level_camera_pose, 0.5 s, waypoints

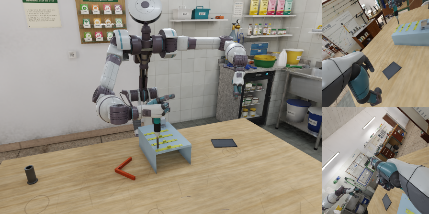R 31 385 1017, 61 5 79, 79 1 -62, 0, tips 84 118 98, 32 47 78, 6 48 82. L 494 478 1381, 0 100 0, 18 0 98, 39, tips 22 -18 143, 22 -99 144, 8 -55 93. Base. Camera 752, 0 37 93, 100 1 0
R508596504561505579579501438000t500500500i500500500m500500500 L623620595500600500518500598039t500500500i500500500m500500500 B500500500

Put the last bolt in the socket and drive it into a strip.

R508598504561506579579501438000i500503495m500504492 L623619595500600500518500598038
